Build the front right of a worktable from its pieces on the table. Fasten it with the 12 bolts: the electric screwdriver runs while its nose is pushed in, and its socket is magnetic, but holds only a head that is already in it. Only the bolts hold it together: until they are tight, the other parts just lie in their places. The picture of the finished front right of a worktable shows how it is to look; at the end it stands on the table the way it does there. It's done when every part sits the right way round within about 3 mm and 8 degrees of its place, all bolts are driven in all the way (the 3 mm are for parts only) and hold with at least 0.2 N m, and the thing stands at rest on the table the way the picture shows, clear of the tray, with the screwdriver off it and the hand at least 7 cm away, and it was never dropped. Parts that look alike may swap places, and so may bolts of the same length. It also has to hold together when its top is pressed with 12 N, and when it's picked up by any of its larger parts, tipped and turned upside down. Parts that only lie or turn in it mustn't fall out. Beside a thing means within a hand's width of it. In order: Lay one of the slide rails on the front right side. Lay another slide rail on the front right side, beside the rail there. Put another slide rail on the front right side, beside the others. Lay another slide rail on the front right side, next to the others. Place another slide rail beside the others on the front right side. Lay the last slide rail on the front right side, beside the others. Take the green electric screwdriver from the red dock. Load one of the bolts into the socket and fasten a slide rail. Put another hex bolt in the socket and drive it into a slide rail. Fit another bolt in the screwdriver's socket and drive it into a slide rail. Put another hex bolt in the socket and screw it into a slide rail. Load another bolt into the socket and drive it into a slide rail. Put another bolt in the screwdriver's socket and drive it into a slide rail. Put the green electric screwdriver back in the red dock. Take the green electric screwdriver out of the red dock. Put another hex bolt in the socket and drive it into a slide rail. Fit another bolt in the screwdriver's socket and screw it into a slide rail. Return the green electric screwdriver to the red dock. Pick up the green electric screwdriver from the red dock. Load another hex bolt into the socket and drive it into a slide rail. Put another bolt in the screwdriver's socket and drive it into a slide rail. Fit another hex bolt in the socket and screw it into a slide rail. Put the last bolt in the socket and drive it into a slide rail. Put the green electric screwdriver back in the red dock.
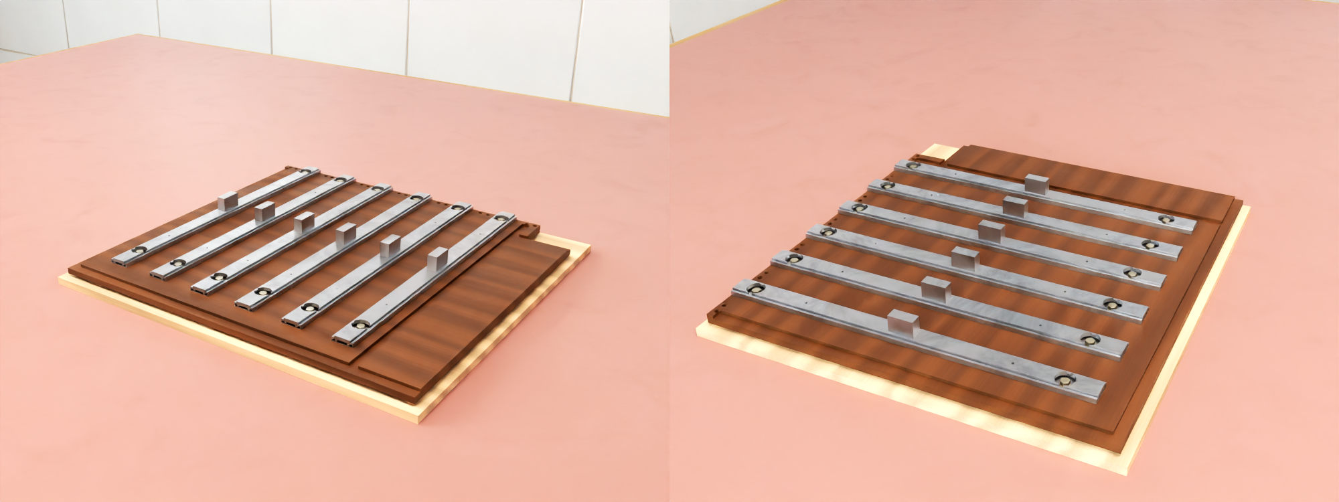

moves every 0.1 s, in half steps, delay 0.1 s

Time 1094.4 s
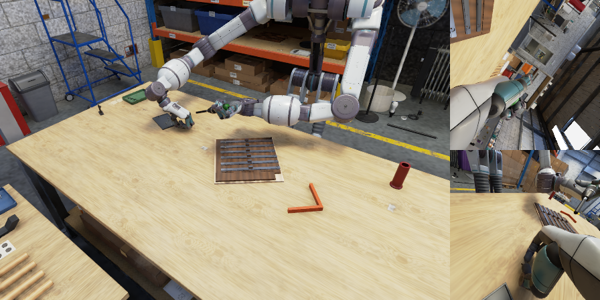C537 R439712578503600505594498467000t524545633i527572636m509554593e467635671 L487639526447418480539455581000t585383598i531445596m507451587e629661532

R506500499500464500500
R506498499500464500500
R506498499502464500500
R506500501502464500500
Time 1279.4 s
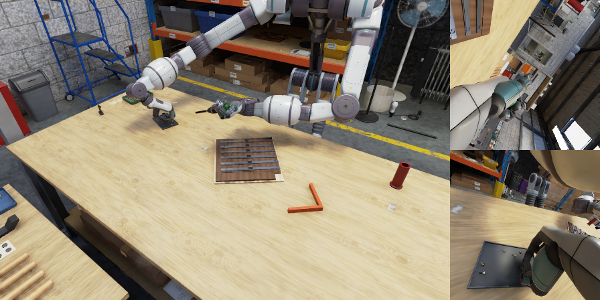C537 R413709590499600506598500518000t524550633i529564635m508555584e461626653 L487639526446418480538455581000t583382598i532447594m507454585e630662533

hold
hold
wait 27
R498500498t500502499
R495500495t500499499i499503500m500499503
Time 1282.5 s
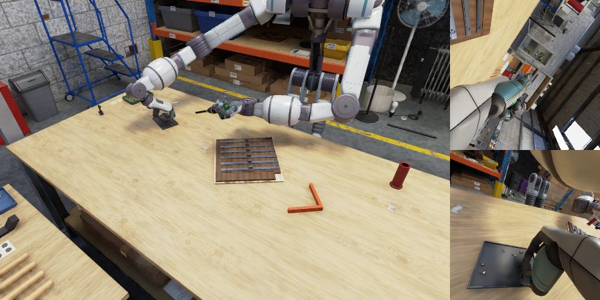C537 R413709590499600506598500518000t524550633i529564635m508555584e461627653 L487639526446418480538455581000t583382598i532447594m507454585e630662533

R495500495t500495500i499508501m500500507
R495498497t500493501i498509501m500500509
Rt500494501m500500506
hold
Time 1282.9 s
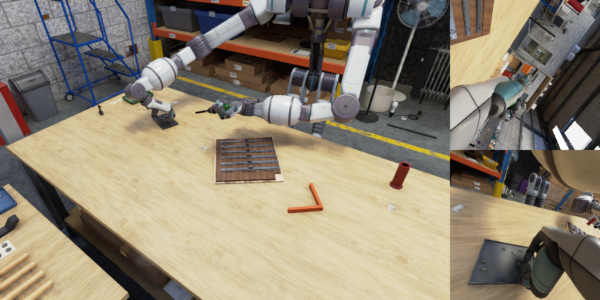C537 R412709589499600506598500518000t524545633i527572635m508555592e461626651 L487639526446418480538455581000t583382598i532447594m507454585e630662533

Rt500499500i500501500
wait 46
R500502502500502500500
R498504502500506500500
R498504502500510500500
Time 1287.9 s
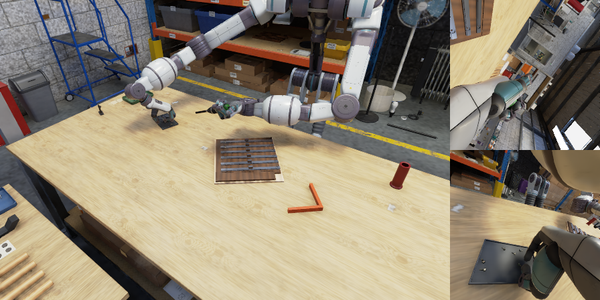C537 R412709589499600506598500517001t524543633i527573636m508554593e461626651 L487639526446418480538455581000t583382598i532447594m507454585e630662533

R498504502500510500500
R499504504500510500500
R499502504500510500500
R497502503500510500500
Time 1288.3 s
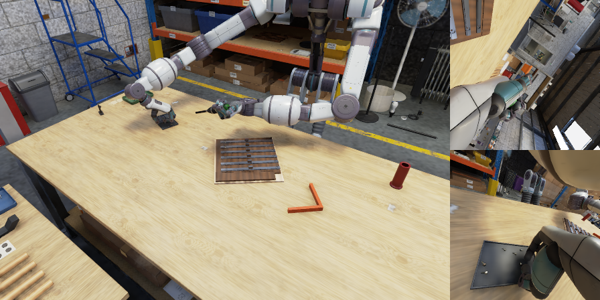C537 R412710590500600506599499510001t524543633i527573636m508554593e461627651 L487639526446418480538455581000t583382598i532447594m507454585e630662533

R497502503500510500500
R498504502500510500500
R498506502500508500500
R500510502
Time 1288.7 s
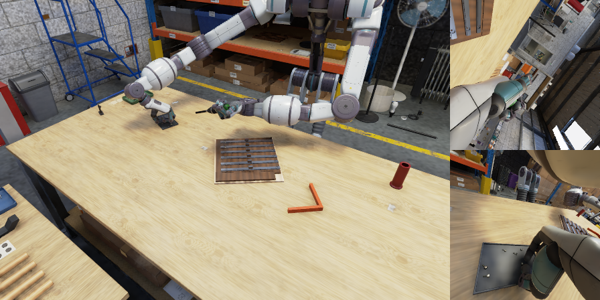C537 R411711590501600507600499503001t524543633i527573636m508554593e461627652 L487639526446418480538455581000t583382598i532447594m507454585e630662533

R500510500
R500510500
R500508500
R500500500
